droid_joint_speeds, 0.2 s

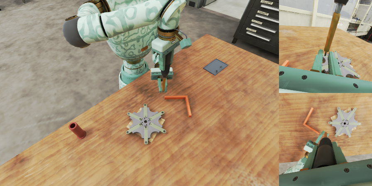R joints 114 38 -89 95 143 -121 94, 512 -182 324, 3 0 -100, 10 -100 0, 35. L joints 25 -7 -51 94 -9 -36 -145, 503 -177 151, 75 -64 -17, -65 -76 0, 15. Torso joints 294. Base. Camera 806 -522 712, -51 34 -79, 63 77 -7

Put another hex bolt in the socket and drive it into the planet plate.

[0.00, 0.00, 0.00, 0.00, 0.00, 0.00, 0.00, 0.77, -0.09, 0.12, -0.02, 0.22, 0.04, -0.08, 0.01, 0.86, 0.000, 0.000, 0.000, 0.00]
